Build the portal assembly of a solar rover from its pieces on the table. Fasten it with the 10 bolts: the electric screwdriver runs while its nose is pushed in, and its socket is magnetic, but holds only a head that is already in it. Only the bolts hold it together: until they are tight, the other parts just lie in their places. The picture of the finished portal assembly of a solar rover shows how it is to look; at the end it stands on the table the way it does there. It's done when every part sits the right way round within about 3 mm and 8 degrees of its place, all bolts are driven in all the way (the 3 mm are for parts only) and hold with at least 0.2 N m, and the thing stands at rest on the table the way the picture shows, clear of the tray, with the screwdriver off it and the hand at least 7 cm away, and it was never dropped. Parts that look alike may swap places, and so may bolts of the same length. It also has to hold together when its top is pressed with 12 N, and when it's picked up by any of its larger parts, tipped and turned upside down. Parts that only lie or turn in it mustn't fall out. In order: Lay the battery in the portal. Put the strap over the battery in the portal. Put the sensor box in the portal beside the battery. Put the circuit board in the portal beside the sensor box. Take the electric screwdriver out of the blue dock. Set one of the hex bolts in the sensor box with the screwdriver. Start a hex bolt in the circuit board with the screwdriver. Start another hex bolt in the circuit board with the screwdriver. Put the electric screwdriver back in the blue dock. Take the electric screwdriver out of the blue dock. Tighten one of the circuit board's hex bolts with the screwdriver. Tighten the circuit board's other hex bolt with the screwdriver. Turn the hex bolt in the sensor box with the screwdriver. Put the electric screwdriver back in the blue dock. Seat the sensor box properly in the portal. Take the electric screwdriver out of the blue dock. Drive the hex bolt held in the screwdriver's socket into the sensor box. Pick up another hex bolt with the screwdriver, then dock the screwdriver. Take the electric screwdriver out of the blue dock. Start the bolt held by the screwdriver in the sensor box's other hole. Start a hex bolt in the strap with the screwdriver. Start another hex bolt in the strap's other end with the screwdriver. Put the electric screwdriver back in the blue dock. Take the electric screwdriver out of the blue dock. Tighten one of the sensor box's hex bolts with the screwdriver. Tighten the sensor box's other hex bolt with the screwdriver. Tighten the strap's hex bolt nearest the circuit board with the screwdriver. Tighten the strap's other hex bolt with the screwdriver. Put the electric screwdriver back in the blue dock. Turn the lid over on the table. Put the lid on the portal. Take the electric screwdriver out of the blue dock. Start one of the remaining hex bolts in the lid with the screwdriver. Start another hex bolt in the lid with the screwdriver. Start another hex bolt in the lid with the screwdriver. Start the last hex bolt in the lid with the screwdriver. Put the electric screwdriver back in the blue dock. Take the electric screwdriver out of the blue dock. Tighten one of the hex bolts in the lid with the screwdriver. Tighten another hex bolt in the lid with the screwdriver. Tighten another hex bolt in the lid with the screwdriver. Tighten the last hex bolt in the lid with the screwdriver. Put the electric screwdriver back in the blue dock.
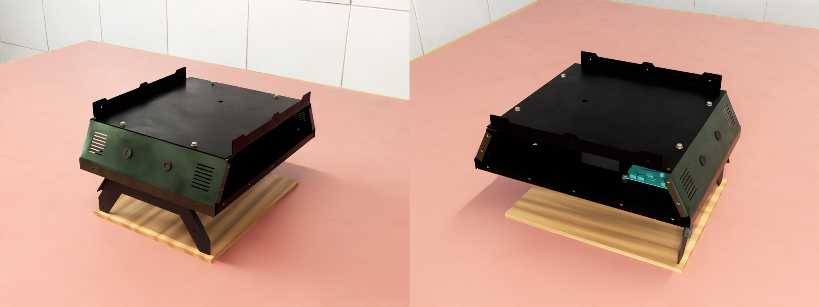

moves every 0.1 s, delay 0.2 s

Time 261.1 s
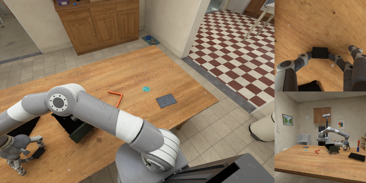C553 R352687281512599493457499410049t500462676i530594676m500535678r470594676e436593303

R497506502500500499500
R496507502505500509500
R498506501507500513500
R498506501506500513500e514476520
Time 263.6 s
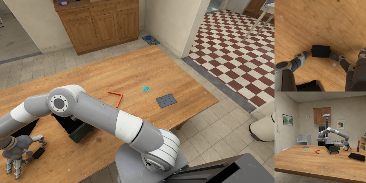C553 R349692283500600499458499409073t500450676i530622660m500547678r470624657e440589307

Ri500500499
hold
hold
Ri500501500
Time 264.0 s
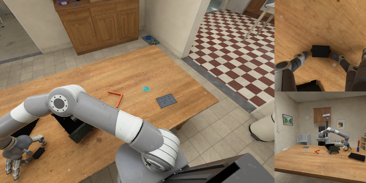C553 R349692283500600499458499409073t500450676i530624657m500547678r470625657e440589307

hold
hold
hold
hold
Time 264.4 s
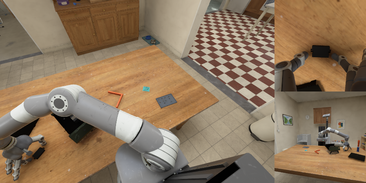C553 R349692283500600499458499409073t500450676i530626656m500547678r470625657e440589307

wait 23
R505498498
R511495494
R513495492
R512498494
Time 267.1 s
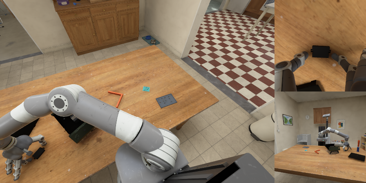C553 R350692282500600499458499409074t500450676i530625657m500547678r470625657e440588308

R507501496
R503504498
R500504500
hold
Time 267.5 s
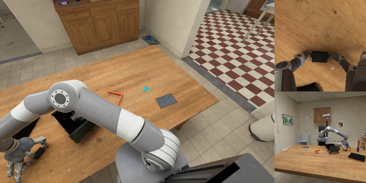C553 R355691279500600499458499409073t500450676i530625657m500547678r470625657e442584309

R500500500
hold
hold
hold
R500501500
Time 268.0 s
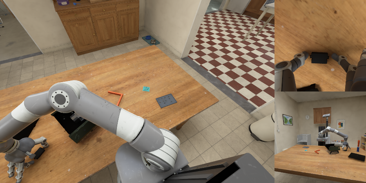C553 R355692279500600499458499409073t500450676i530625657m500547678r470625657e442585309

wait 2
Rm500501501
hold
Rm500502501
Rt500503500m500498500
Rt500511500m500489500
Rt500512500m500488500
Rt500512500m500488500
Rt500502500m500497500
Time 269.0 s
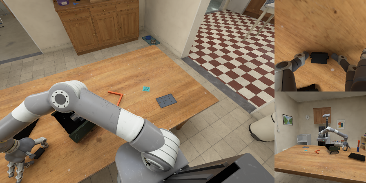C553 R354692279500600498458498409068t500453676i530625657m500545678r470625657e442585309

Rt500507499i500497502m500489498r500496504
Rt500511497i500493506m500481495r500493506
Rt500514497i500493506m500479495r500493506
Rt500515497i500492506m500480495r500492506
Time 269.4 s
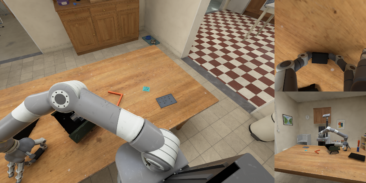C553 R354692279500600499458499409050t500462676i530622659m500535678r470623658e442585309

Ri500492506r500492506
Ri500492506r500492506
Ri500492505r500492505
Ri500492505r500492505
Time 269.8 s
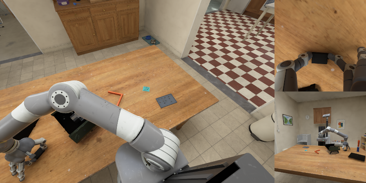C553 R354692279500600499458499409048t500463675i530614666m500534678r470614665e442585309

Ri500494504r500492505
Ri500493504r500492504
Ri500496502r500495503
R500500500r500496502
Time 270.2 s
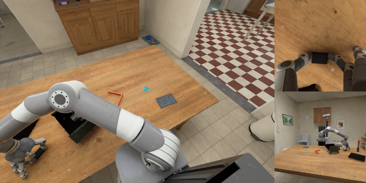C553 R354692279500600499458499409048t500463675i530605672m500534678r470605672e442585309

R500496500i500498501r500497501
R500491500i500497501r500498501
R500485501r500498501
R499481501i500497501r500497501
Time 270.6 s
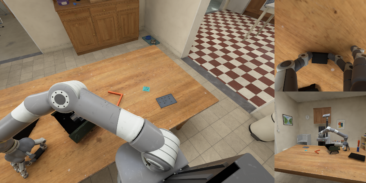C553 R355691279500600499458499409048t500463675i530601674m500534678r470598675e442584308

R500482500i500497501r500498500
R501487499r500498500
R501493500
hold
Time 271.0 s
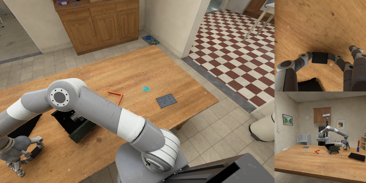C553 R354684279500600499458499409048t500463675i530596676m500534678r470595676e443581308

hold
hold
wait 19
R502496503501500499500e501500503
R506490508
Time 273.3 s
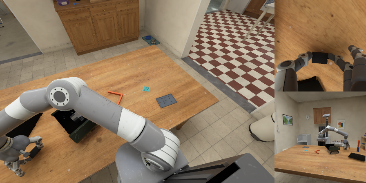C553 R355683279500600499458499409048t500463675i530595676m500534678r470594676e444580308

R511483515501500498500
R516477521502499497500
R520475526502500497500
R523476532502501496500
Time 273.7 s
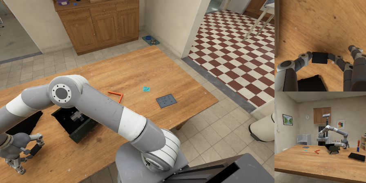C553 R357679283502600500458501409048t500463676i530595676m500534678r470594676e446577310

R525478537502502496500
R525480539502504498500
R525479540501505499500
R524478539500506500500
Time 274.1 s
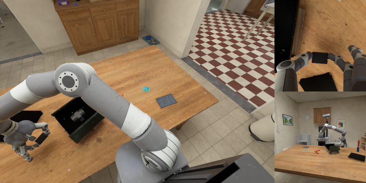C553 R367668297506600503457505410048t500463676i530595676m500534678r470594676e455568315

R522480538500507501500e528485515
R522481538500508502500
R523486538499508503500
R522494538499508505500
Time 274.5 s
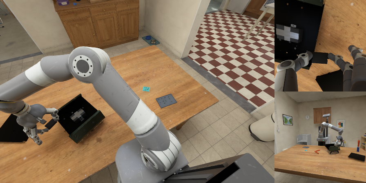C553 R378659314505600504449506414048t500463676i530595676m500534678r470594676e468559322

R517507529499507504500
R511519517499505502500
R504527507
R501529501
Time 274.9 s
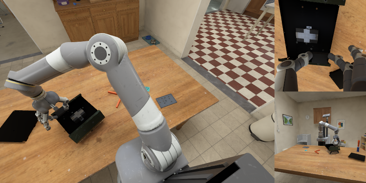C553 R386656330499600502439501421048t500463676i530595676m500534678r470594676e480554327

R500524499
R500517500
R500508500
R500502500
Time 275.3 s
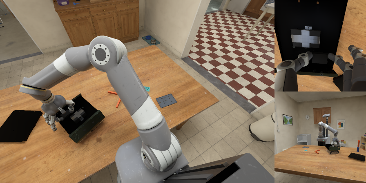C553 R388668332499600501438500422048t500463676i530595676m500534678r470594676e479557330

R500500500500500501500
hold
hold
hold
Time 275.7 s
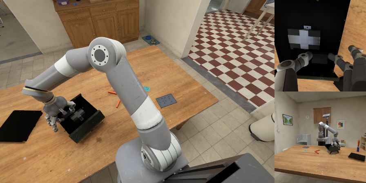C553 R387671332498600502438500422048t500463676i530595676m500534678r470594676e478558331

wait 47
R499501501
R497504502501499501500
R497505502
R500504501
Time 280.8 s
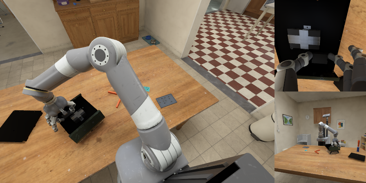C553 R387671332498600502438500422048t500463676i530595676m500534678r470594676e478558331

R501503501
R501504501
R500503500
hold
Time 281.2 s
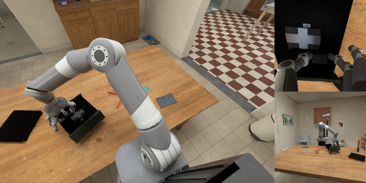C553 R387673333497600502438500421048t500463676i530595676m500534678r470594676e477559331

hold
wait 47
R500500500
hold
R501501500
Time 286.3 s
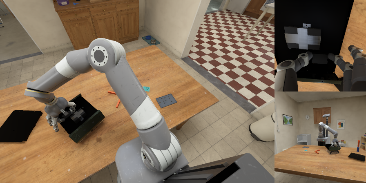C553 R387673333497600503438500421048t500463675i530595676m500534678r470594676e477559331

hold
hold
hold
hold
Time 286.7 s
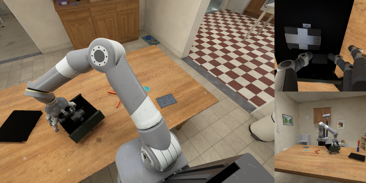C553 R387673333497600503438500421048t500463675i530595676m500535678r470594676e477559331

hold
hold
R500501500
R500501500499501500500
Re500504504
R500501500500500500500
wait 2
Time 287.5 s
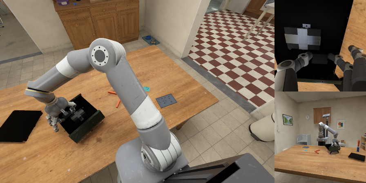C553 R387673333497600502438500422048t500463675i530595676m500535678r470594676e477560332

hold
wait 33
R500500500499500500500
hold
hold
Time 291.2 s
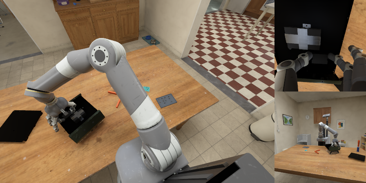C553 R387673333497600502438500421048t500463675i530595676m500535678r470594676e477560332

hold
R500501501
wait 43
R500500500
hold
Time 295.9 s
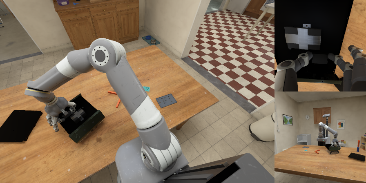C553 R387673333497600502438500421048t500463675i530595676m500535678r470594676e477560332

hold
R500501500
hold
hold
hold
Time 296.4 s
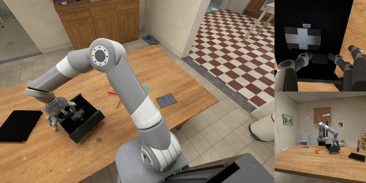C553 R387673333497600502438500421048t500463675i530595676m500535678r470594676e477560332

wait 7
Rt500514496
hold
hold
hold
hold
hold
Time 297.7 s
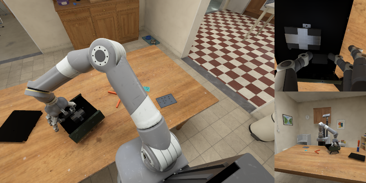C553 R387673333497600502438500421048t500464675i530595676m500535678r470594676e477560332

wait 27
Rt500513497
hold
hold
hold
hold
R500500500
R500500500501500500500
hold
hold
R500501501
hold
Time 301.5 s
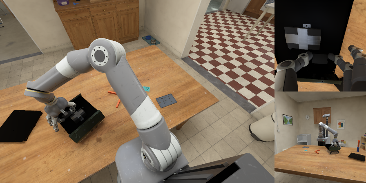C553 R387673333497600503438500422048t500464675i530595676m500535678r470594676e477560332

R500501500
hold
hold
hold
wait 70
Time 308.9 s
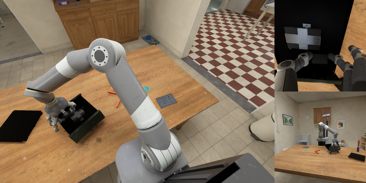C553 R387673333497600503438501422048t500464675i530595676m500535678r470594676e477560332

hold
hold
hold
hold
hold
hold
hold
hold
hold
hold
hold
hold
hold
hold
hold
hold
hold
hold
hold
hold
hold
hold
hold
hold
hold
hold
hold
hold
hold
hold
hold
hold
hold
hold
hold
hold
hold
hold
hold
hold
hold
hold
Rm500479494
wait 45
R501500501
hold
R501499500499500500500
R501498500498500500500
R501498500498500499500
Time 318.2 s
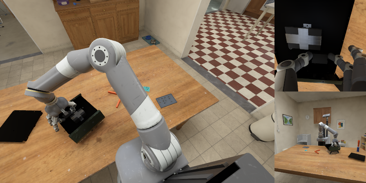C553 R387673333497600502438500421048t500464675i530595676m500535678r470594676e477560332

R500498501498500499500
hold
R500500500499500500500
hold
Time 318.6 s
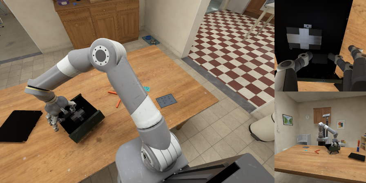C553 R387672333498600500438499421048t500464675i530595676m500535678r470594676e478560333

hold
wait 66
R500501500
hold
R501501500
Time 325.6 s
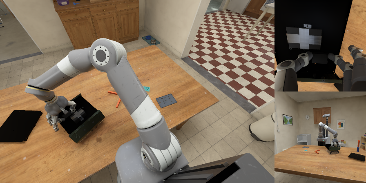C553 R387673333498600499438498421048t500464675i530595676m500535678r470594676e478561333

R500502500
hold
hold
hold
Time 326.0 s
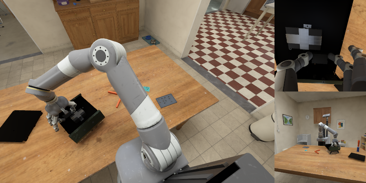C553 R387673333498600499438498421048t500464675i530595676m500535678r470594676e478561333

hold
hold
hold
hold
hold
hold
hold
hold
Rm500479494
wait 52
Rt500511498m500482495
Rt500508499i500499500m500486497
Rt500505499m500490498
Rt500504499i500501500m500493498r500501500
Rt500503500i500505498m500494499r500505498
Rt500503500i500508496m500496499r500508496
Rt500502500i500510495r500510495
Ri500511494m500497500r500511494
Ri500510494m500497500r500510494
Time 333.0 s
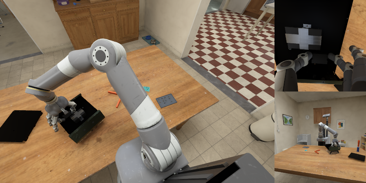C553 R387673333498600499438498421050t500462676i530598674m500535678r470598674e477561333

Rt500502500i500509495m500498500r500509495
Ri500507495r500507495
Ri500505496r500505496
Rt500501500i500503498m500498500r500502498
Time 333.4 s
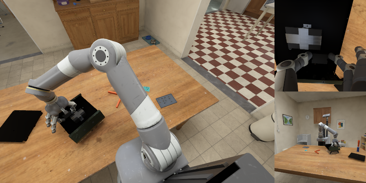C553 R387673333498600499438498421051t500462676i530612667m500536678r470612667e477561333

Ri500502499m500499500r500500501
Rt500499500m500501500r500498502
Rt500497500i500499500m500502500
Rt500496500i500499500m500504500r500499500
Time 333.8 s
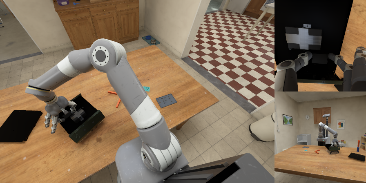C553 R387673333498600499438498421051t500462676i530614666m500536679r470616664e477561333

Rt500495500i500501499m500505500r500504497
Rt500489500i500507495m500509500r500509493
Rt500489500i500509493r500507494
Rt500493500i500507494m500507500r500506495
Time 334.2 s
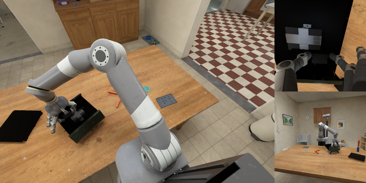C553 R387673333498600499438498421058t500459676i530613666m500540678r470610669e477561333

Rt500499500i500505496
Ri500503497r500513489
Ri500502498
Rm500502500r500510492
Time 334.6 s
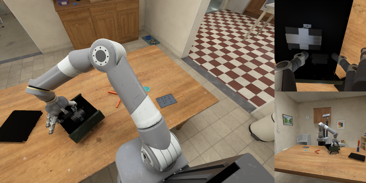C553 R387673333498600499438498421074t500450676i530622659m500547678r470614666e478561333

Rr500504496
Rm500501500r500501499
hold
Ri500499501m500499500r500498501
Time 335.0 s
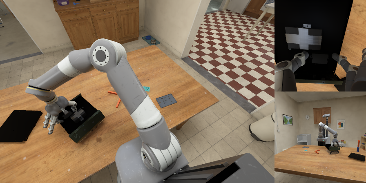C553 R387673333498600499438498421074t500451676i530624657m500548678r470624657e478561333

Ri500498502m500498500r500497503
Rt500501500i500497503r500497503
hold
Ri500502498r500502498
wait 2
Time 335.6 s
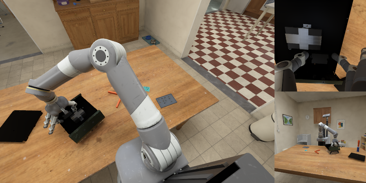C553 R387673333498600499438498421073t500451676i530622659m500547678r470622660e478561333

Rr500503497
Rm500499500
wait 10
Rm500499500
Rm500499499
hold
hold
Rm500501501
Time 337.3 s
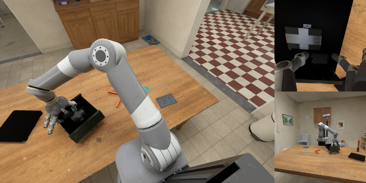C553 R387673333498600499438498421072t500451676i530625657m500546678r470622659e478561333

Rm500501501
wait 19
Rm500500499
hold
hold
Rm500500501
hold
hold
hold
hold
hold
hold
hold
hold
Rm500500499
hold
hold
hold
Rm500500501
hold
Rt500500499
hold
hold
hold
hold
Rt500500501
Rm500500499
hold
hold
hold
Rm500500501
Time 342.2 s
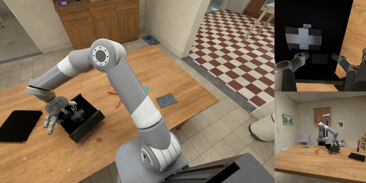C553 R387673333498600499438498421072t500451676i530625657m500546677r470622659e478561333

hold
Rt500500499
hold
hold
hold
hold
Rt500500501m500501500
hold
Rm500501499
hold
hold
hold
Rm500500501
hold
Rt500500499
Rm500499500
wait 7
Rm500499500
hold
hold
R500499500
R500494500
R500488500
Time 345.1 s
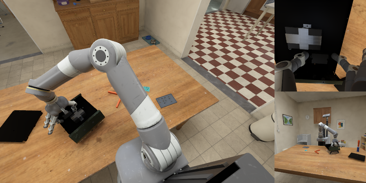C553 R387673333498600499438498421072t500451675i530625657m500547678r470622659e478561333

R500481500
R500476500
R499472500
R499470499
